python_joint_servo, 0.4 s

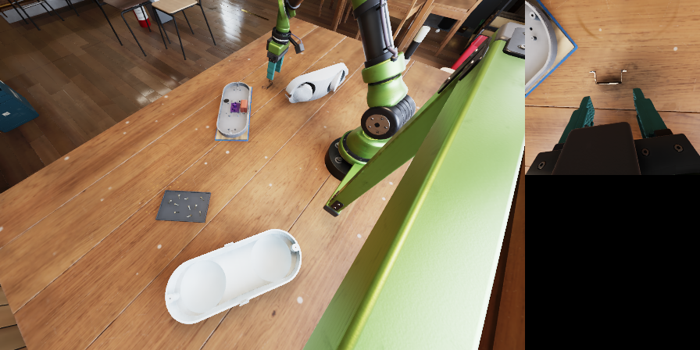R joints 9 38 -18 89 6 61 -63, 466 -158 69, 11 8 -99, 19 -98 -5, 58. Camera 21 451 527, 30 -36 -88, -77 -64 0
arm.servo_j([0.157, 0.670, -0.308, 1.556, 0.103, 1.059, -1.107])
arm.gripper.move(0.058)

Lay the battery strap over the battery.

arm.servo_j([0.040, 0.735, -0.391, 1.476, -0.003, 1.167, -0.896])
